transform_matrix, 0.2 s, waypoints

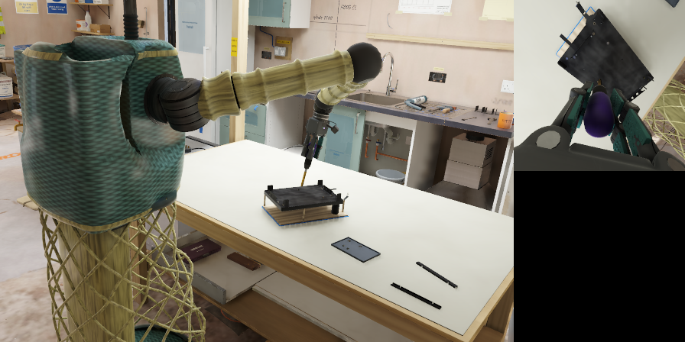R 723 -246 246, -12 13 -98, -99 4 13, 32. Base. Camera -808 -1196 800, 73 59 -34, 64 -77 4
matrix: -0.052 -0.991 -0.124 0.723 -0.991 0.035 0.131 -0.246 -0.126 0.130 -0.984 0.246; gripper: 0.032
base: 0.000 0.000 0.000

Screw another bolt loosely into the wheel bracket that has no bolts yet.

matrix: -0.057 -0.985 -0.163 0.731 -0.986 0.030 0.167 -0.253 -0.159 0.170 -0.972 0.242; gripper: 0.000
